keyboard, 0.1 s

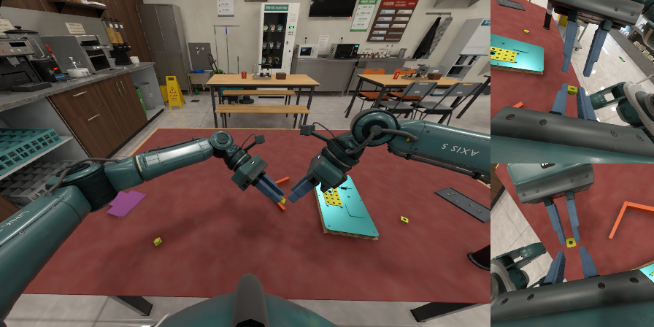R 125 310 278, -49 87 2, 44 23 87, 28. L 86 334 291, 74 45 -50, -44 -23 -87, 19. Base. Camera 516, 0 61 79, 100 0 0

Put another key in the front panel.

R> a3 f4 L> x5
